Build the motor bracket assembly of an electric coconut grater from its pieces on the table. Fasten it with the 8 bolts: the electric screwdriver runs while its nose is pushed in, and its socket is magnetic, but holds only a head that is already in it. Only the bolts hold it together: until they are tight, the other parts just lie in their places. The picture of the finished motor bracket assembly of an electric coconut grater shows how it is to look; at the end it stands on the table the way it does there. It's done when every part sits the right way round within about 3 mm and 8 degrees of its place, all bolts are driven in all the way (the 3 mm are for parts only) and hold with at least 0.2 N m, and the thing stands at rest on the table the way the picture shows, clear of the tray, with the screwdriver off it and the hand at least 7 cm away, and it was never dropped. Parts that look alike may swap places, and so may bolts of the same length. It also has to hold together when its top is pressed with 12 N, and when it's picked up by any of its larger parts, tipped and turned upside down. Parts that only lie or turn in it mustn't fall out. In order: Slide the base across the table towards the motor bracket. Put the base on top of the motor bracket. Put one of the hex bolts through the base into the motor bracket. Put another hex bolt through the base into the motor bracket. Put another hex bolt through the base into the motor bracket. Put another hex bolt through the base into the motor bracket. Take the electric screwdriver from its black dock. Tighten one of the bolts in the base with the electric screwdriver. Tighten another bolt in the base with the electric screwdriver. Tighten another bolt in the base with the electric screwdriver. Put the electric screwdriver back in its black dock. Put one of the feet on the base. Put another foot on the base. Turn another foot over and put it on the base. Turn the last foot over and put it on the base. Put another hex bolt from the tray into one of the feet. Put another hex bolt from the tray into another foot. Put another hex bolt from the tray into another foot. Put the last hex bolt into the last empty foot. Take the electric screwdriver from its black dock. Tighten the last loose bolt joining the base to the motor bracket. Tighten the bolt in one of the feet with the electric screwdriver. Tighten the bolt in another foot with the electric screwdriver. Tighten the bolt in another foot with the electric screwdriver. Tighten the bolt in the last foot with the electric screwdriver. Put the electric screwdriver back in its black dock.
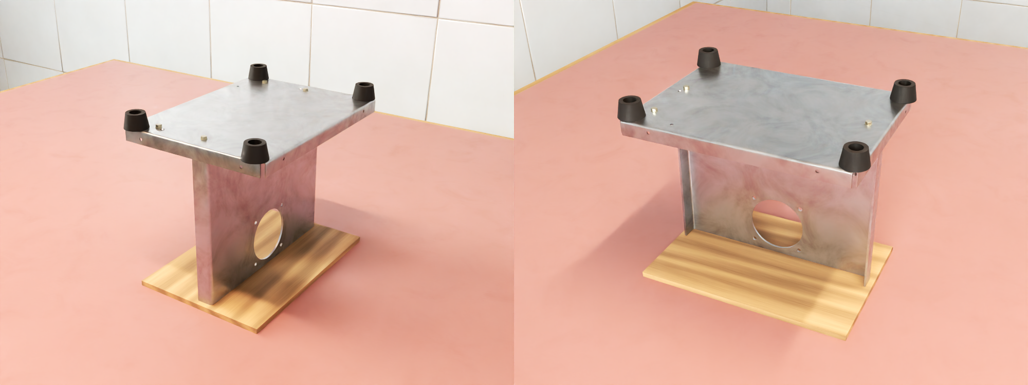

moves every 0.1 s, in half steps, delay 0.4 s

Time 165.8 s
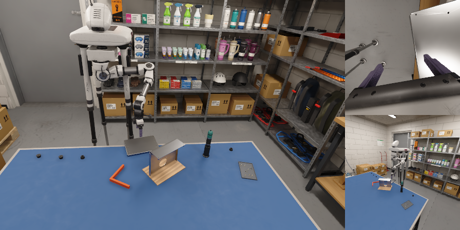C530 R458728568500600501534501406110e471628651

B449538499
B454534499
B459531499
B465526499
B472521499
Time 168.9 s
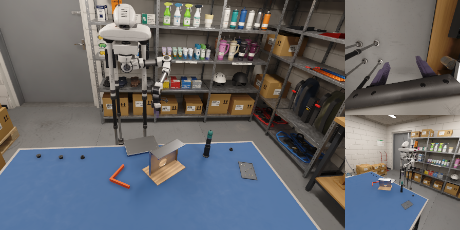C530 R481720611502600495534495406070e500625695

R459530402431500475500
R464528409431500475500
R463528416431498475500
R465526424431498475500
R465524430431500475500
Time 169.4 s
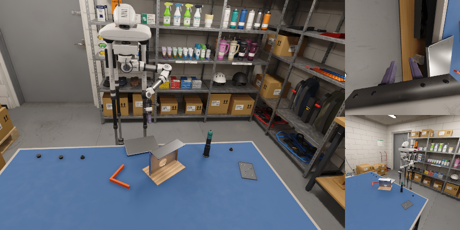C530 R470727587520583448528444422034e499651694

R467520438435500475500
R469518448442500479500
R470516454446500479500e387602499
R473514457449500480500e423570472
R474514459448500478500e449550447
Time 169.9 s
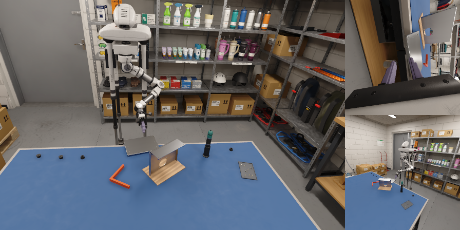C530 R462733569533536413513407466034e477693701

R478510466450500482500
R480504476455502484500
R487500486467502487500
R492500493479500492500
R496498497488500497500
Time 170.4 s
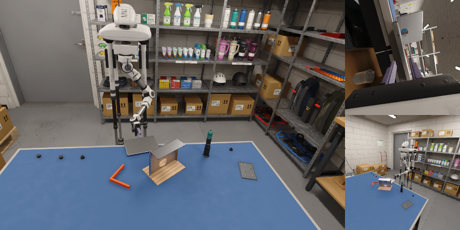C530 R455737558536489407496401510034e458711693

R497500499495500498500
hold
hold
hold
hold
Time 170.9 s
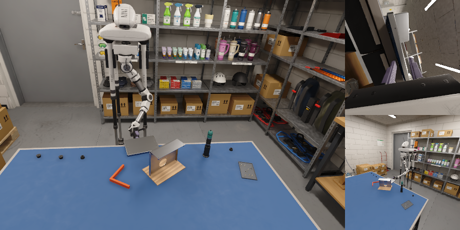C530 R453737556533470411489405528034e456713685

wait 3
R502498495
R505496487
R508494479
R512492473e491504486
R514488469
R515490466501500502500
R513490467
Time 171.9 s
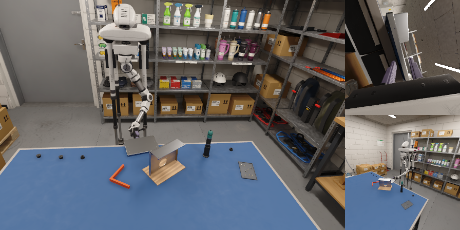C530 R454736555534470411489405528034e456713684

R512490468
R511488471
R510490473
R507494481
hold
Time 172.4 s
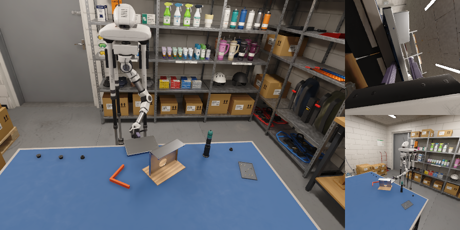C530 R457734547534470411490405528034e455714679

R501500497
hold
hold
hold
R500500500500500500466
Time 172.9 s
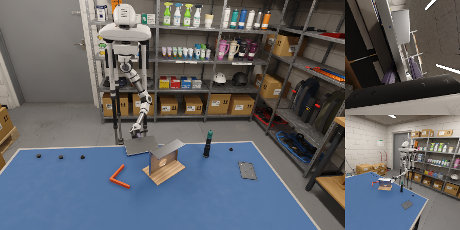C530 R459732542534470411490404528034e455714676

hold
hold
hold
hold
hold
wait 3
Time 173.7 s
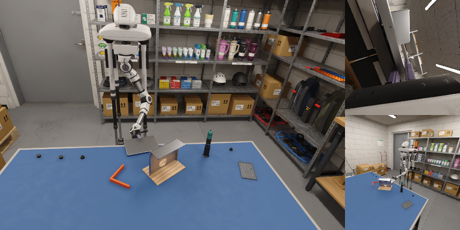C530 R459732542534471411490404527013e455714675

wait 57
R500490500
R498478501
R500458500
R503440501e501500517
R508426494495496498500
R514420482495494498500
R519418469495490498500
R524418458495490498500
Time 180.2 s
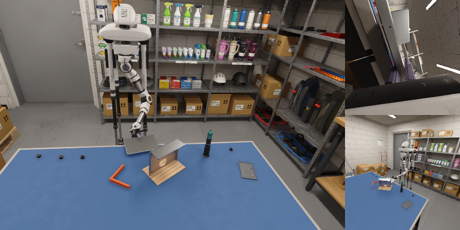C530 R459727542534472410490404526013e455713678

R531422448497490499500
R537424443497490499500
R540424439497490499500
R543424436496490497500
R544426433496490497500
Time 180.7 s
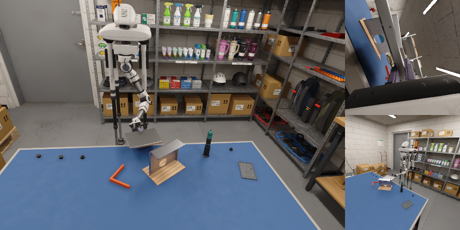C530 R464708535540469413487405528013e452715673

R544430433497490499500
R545434435497490499500
R545438435497490499500
R547440434497490499500
R548442433497490499500
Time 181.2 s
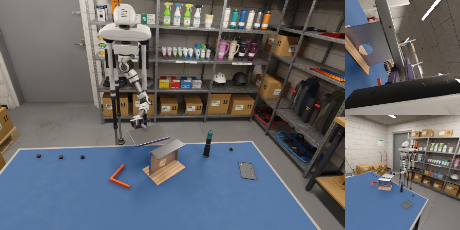C530 R474691519547469418485405527013e457708655

R554446431499488498500
R554454426499486498500
R552480427497486499500
R548510433497486499500
R537530452499490498500
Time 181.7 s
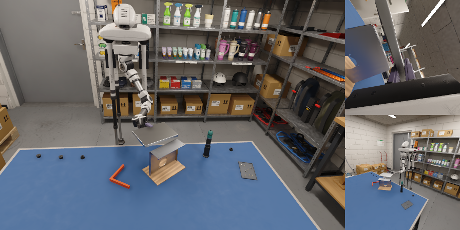C530 R486677502555469422482405526013e461695636

R519528474499492498500
R506520493
hold
R503498501
hold
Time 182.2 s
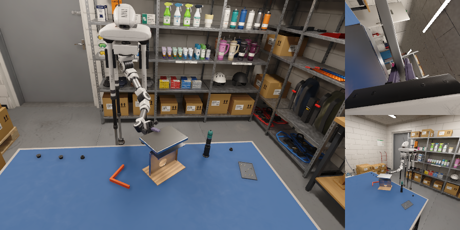C530 R497677487563468429480405524013e455682617

hold
hold
hold
hold
hold
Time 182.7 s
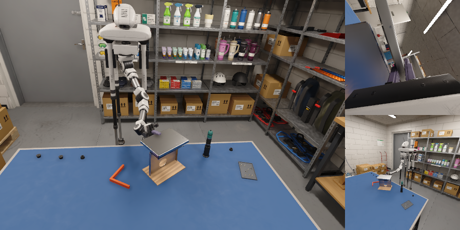C530 R498679486563468429479405524013e454681616

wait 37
R501502502499500498500
R505510502502500499500
R507518501
R507522501
R504522498
R502520499500500500500
R499514498
hold
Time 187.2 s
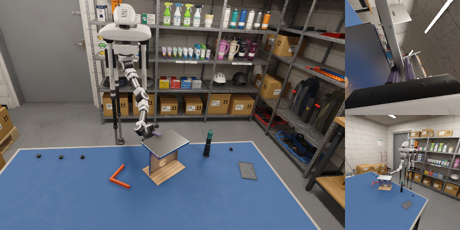C530 R499683486563470429480405522013e453681616

hold
hold
R499496503
hold
hold
